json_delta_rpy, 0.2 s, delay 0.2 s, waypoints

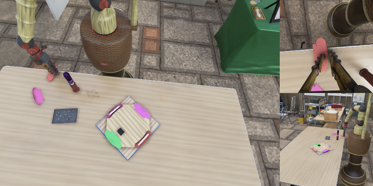R 283 -367 28, 3 12 -99, 0 99 12, 22. Base. Camera 858 241 959, -45 4 -89, -7 99 8

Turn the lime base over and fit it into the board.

{"arm": {"position": {"x": -0.2, "y": 0.4, "z": -2.6}, "rotation": {"roll": -0.1, "pitch": -0.1, "yaw": 0.0}}, "base": {"forward": -0.1, "left": -0.3, "turn_left": 0.0}}
